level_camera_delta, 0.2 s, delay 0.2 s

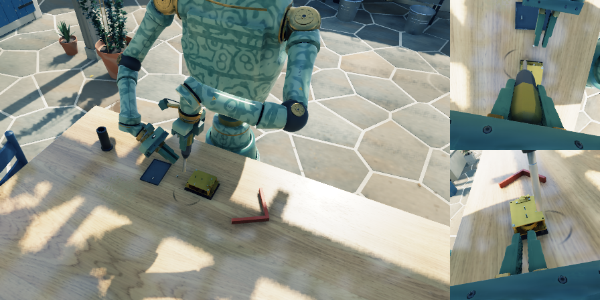R -159 886 797, 78 49 -39, -45 0 -89, 10. L -100 740 733, -13 99 5, 52 2 86, 30. Base. Camera 983, 2 72 69, 100 -3 0

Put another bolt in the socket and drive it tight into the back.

R509496500498497494490 L520524482504486504470 B500500500
